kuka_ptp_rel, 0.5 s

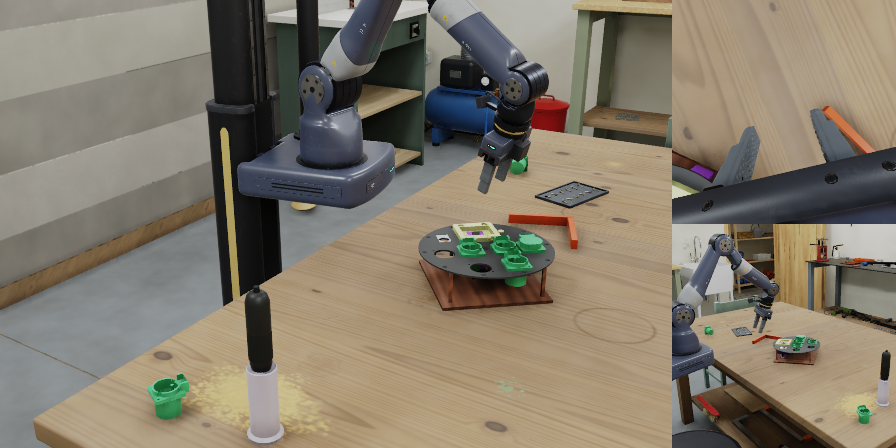R joints 17 42 85 8 71 -4, 453 -91 112, -26 22 -94, 31 94 13, 55. Torso joints 467. Base. Camera 781 -1634 652, -37 85 -38, 92 39 -2

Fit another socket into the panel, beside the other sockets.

PTP_REL {A1 -20.22, A2 -5.19, A3 8.04, A4 -9.93, A5 -9.68, A6 -0.81}
